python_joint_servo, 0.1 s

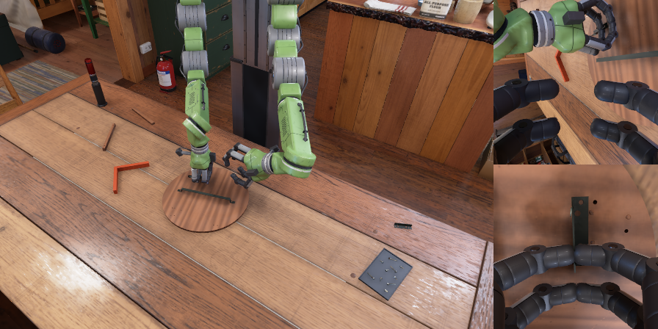R joints -40 16 11 57 32 -104 -133, 426 93 776, -2 -2 -100, -90 -43 2, 0, tips 18 -7 130, 18 6 130, -18 6 130, -18 -6 130. L joints 36 7 61 11 110 -148 -60, 477 267 969, 1 -86 -51, 1 51 -86, 26, tips 18 21 130, 18 -21 131, -18 -21 131, -18 21 130. Torso joints 803. Base. Camera 1108 758 1710, -61 -42 -68, -56 83 0
right.servo_j([-0.698, 0.281, 0.193, 0.997, 0.565, -1.809, -2.319])
right.gripper.move(0.000)
right.move_thumb(0.018, -0.007, 0.130)
right.move_index(0.018, 0.006, 0.130)
right.move_middle(-0.018, 0.006, 0.130)
right.move_ring(-0.018, -0.006, 0.130)
left.servo_j([0.625, 0.124, 1.059, 0.198, 1.916, -2.590, -1.044])
left.gripper.move(0.026)
left.move_thumb(0.018, 0.021, 0.130)
left.move_index(0.018, -0.021, 0.131)
left.move_middle(-0.018, -0.021, 0.131)
left.move_ring(-0.018, 0.021, 0.130)
torso.move(0.803)
base.move(0.000, 0.000, 0.000)

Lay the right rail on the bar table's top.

right.servo_j([-0.698, 0.274, 0.195, 1.003, 0.565, -1.809, -2.318])
right.move_thumb(0.018, -0.003, 0.128)
right.move_index(0.018, -0.002, 0.125)
right.move_middle(-0.018, -0.001, 0.125)
right.move_ring(-0.018, 0.003, 0.125)
left.servo_j([0.625, 0.126, 1.058, 0.194, 1.917, -2.590, -1.042])
left.move_middle(-0.018, -0.021, 0.130)
